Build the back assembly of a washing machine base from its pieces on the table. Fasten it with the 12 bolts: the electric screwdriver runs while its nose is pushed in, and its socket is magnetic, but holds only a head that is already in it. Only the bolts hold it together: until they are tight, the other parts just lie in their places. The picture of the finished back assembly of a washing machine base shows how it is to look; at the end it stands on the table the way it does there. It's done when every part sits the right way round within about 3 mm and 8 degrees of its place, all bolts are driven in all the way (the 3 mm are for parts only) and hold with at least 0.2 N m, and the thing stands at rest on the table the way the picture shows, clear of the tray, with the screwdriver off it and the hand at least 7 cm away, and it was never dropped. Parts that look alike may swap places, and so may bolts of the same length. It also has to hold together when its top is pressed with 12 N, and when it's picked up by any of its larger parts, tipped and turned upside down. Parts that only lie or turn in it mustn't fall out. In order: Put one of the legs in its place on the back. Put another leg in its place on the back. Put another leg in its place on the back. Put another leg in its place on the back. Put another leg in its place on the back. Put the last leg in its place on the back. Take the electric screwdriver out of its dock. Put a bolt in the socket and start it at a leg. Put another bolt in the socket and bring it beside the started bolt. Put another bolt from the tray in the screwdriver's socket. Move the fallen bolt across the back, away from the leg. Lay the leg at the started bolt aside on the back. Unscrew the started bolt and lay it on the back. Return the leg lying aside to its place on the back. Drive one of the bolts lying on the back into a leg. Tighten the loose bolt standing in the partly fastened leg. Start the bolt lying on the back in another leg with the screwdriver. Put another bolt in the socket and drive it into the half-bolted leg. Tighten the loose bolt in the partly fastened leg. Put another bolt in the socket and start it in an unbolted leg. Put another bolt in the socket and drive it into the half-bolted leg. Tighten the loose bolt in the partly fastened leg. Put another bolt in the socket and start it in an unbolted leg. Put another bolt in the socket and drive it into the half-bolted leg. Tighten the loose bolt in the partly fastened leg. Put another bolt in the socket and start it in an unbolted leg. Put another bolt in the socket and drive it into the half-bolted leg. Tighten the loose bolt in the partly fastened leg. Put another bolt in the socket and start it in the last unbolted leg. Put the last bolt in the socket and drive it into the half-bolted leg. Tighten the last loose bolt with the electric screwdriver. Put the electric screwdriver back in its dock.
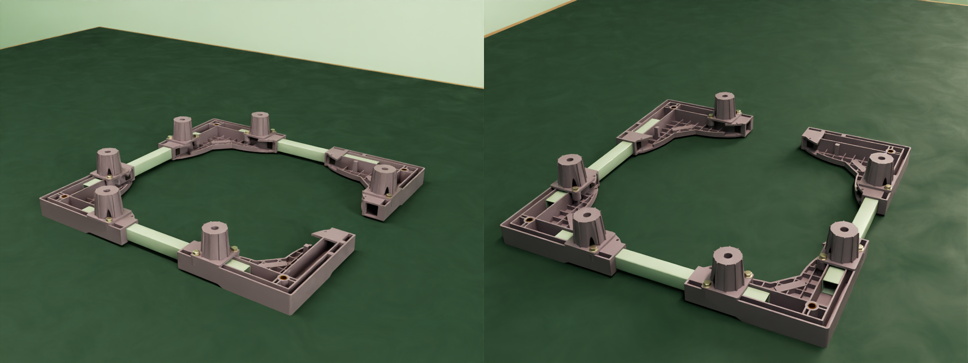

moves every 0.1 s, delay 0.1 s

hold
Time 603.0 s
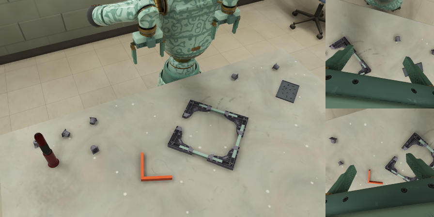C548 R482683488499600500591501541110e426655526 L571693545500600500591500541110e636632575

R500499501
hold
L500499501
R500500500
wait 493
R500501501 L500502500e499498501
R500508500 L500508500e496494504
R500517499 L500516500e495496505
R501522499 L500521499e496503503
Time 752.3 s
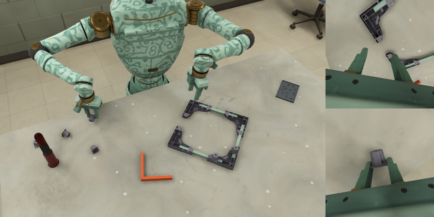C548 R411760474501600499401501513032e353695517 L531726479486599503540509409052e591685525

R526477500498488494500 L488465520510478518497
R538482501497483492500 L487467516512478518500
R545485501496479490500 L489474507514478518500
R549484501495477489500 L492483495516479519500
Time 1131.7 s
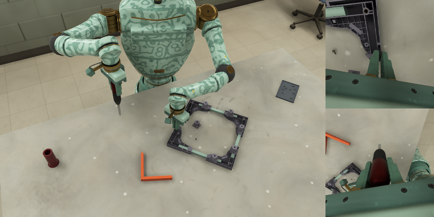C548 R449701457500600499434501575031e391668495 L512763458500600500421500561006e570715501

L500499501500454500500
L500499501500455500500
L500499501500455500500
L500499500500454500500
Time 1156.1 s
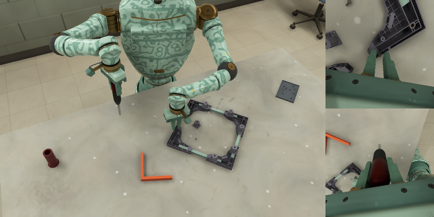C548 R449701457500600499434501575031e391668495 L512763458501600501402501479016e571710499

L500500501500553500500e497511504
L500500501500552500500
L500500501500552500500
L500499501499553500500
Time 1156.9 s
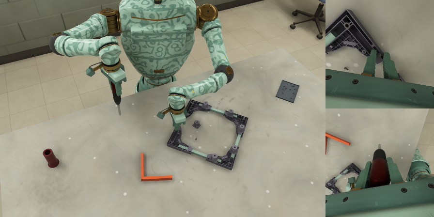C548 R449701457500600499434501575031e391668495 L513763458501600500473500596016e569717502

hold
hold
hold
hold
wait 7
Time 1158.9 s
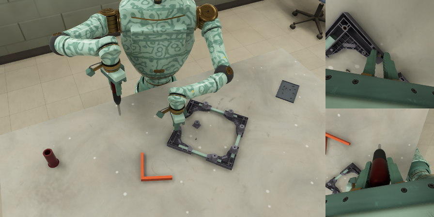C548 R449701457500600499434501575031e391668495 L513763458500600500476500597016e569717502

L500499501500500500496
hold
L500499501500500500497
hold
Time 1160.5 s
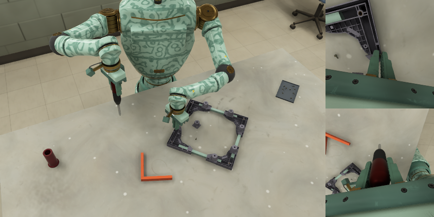C548 R449701457500600499434501575031e391668495 L513763458500600500429500570006e570715501

L500499501500454500500e501496499
L500499500500455499500
L500499500500455499500
L500499500500454500500
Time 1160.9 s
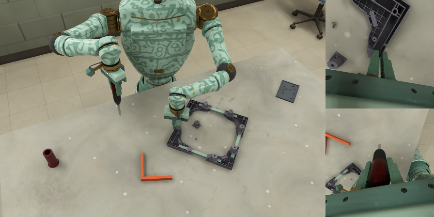C548 R449701457500600499434501575031e391668495 L512763458501600500400501508006e571713500

L501499500500454500500
L501499500500455500500
L500499501500455500500
L500499501500454499500
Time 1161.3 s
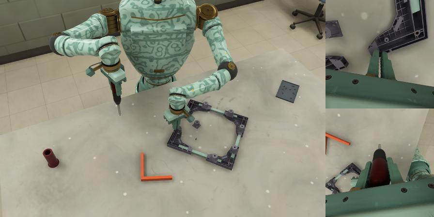C548 R448701457500600499434501575031e391668495 L512763458500600501418500443006e572709499

L501499500500454499500
L501499500500454500500
L501499501500454500500
L500499501500454500500
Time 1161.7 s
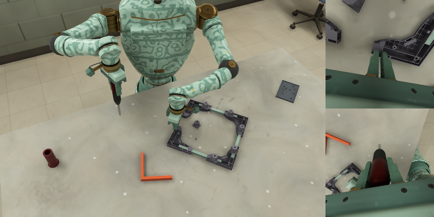C548 R448701457500600499434501575031e391668495 L512763457500600501475501403006e572706498

L500499501500454500500
L500499501500455500500
L500499501500455500500
L500499501500454500500
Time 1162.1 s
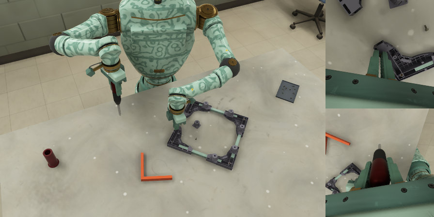C548 R449701457500600499434501575031e391668495 L512763457500600500542500409006e573703497

L500499501500454500500e500496499
L500499501500455500500
L500499501500455500500
L500499501500454500500
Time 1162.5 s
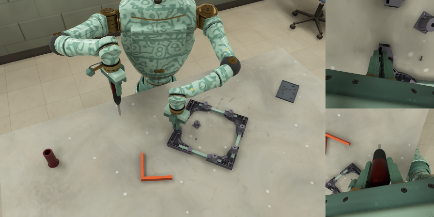C548 R449701457500600499434501575031e391668495 L513763457500600500591500458006e573700497

L500499501500454501500
L500499501500454501500
L499498501500455500500
L499498501500455500500
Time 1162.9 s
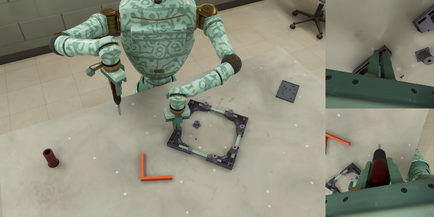C548 R449701457500600499434501575031e391668495 L513763457499600500596501526006e573697496

L499498501500457500500
L500498501500473500500
L500499500500491500510
hold
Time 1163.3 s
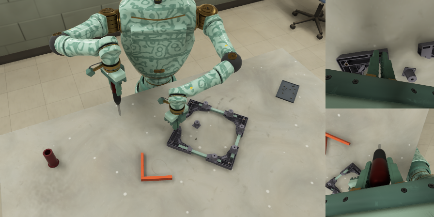C548 R449701457500600499434501575031e391668495 L513763457500600500572500569006e572693495

hold
L500499501
hold
hold
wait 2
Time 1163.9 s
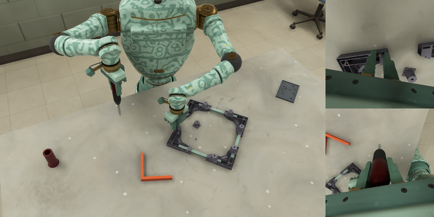C548 R449701457500600499434501575031e391668495 L513763457500600500572500569016e572693495

L500499501500504500500
L500499501500522500500
L500500501500542500500
L500500501500551500500
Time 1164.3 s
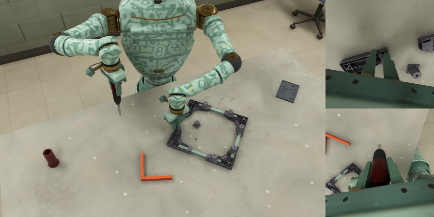C548 R449701457500600499434501575031e391668495 L513763457500600500586500551016e572694495

L501499501500553500500
L501499501500553500500
L501500501500553500500
L500500501500553500500
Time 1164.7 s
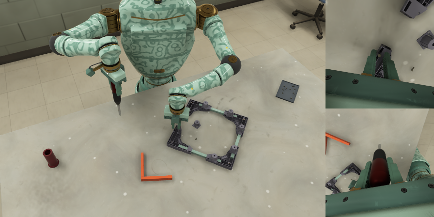C548 R449701457500600499434501575031e391668495 L513763457500600500596500473016e573698496

L500500500500552500500
L500500500500553500500
L500500501500553500500
L500499501500553500500
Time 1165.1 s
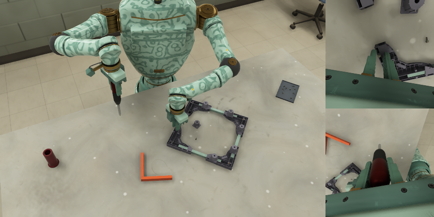C548 R449701457500600499434501575031e391668495 L512763457500600501547501412016e573702497

L500499501500553500500
L500499501500553500500
L500499501500553500500
L500499500499552500500
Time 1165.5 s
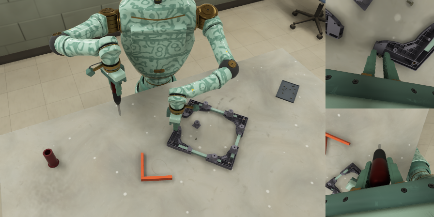C548 R449701457500600499434501575031e391668495 L512763458500600501469501405016e572706498

L500500501499553500500
L500500501500553500500
L500500500500553500500
L500500500500552500500e497511503
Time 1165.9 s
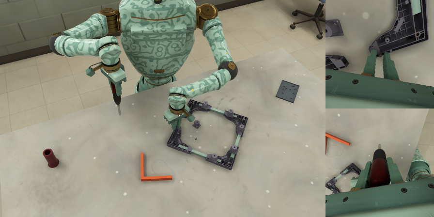C548 R449701457500600499434501575031e391668495 L512763458501600501410501456016e572709499

L500499501500553500500
L500500501500553500500
L499499500500552500500
L499499501500553500500
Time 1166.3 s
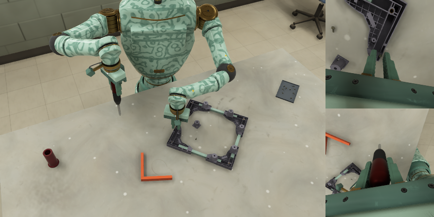C548 R449701457500600499434501575031e391668495 L512763458501600500406501535016e571713500

L500499501500552500500
L501500501500552501500
L500500500500550501500
L500499500499531500500
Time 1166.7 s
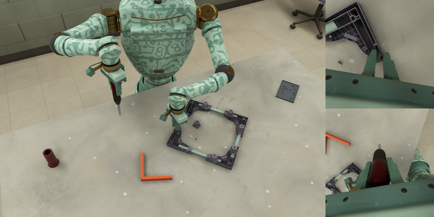C548 R449701457500600499434501575031e391668495 L513763458500600500459500591016e570716502

hold
L500499501500501500500
hold
hold
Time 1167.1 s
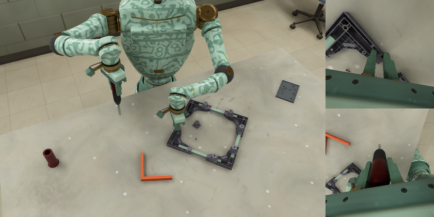C548 R449701457500600499434501575031e391668495 L513763458500600500476500597016e569717502

hold
hold
hold
hold
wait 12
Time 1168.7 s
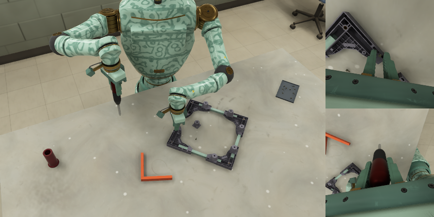C548 R449701457500600499434501575031e391668495 L513763458500600500476500597016e569717502

hold
hold
hold
hold
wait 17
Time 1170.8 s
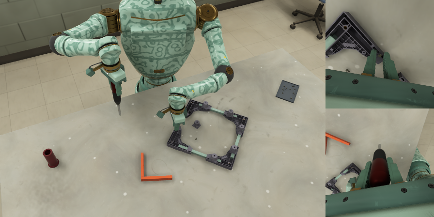C548 R449701457500600499434501575031e391668495 L513763458500600500476500597016e569717502

hold
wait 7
L500500501500500500494
hold
L500500501500500500497
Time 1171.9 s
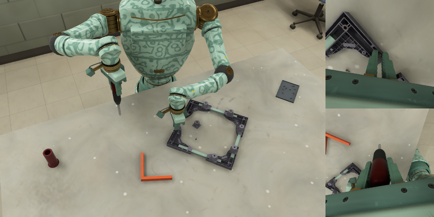C548 R449701457500600499434501575031e391668495 L513763458500600500476500597010e569717502

L500499501
L500499501500500500497
hold
hold
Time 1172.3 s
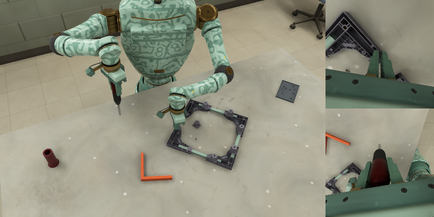C548 R449701457500600499434501575031e391668495 L513763458500600500476500597006e569717502

hold
hold
hold
hold
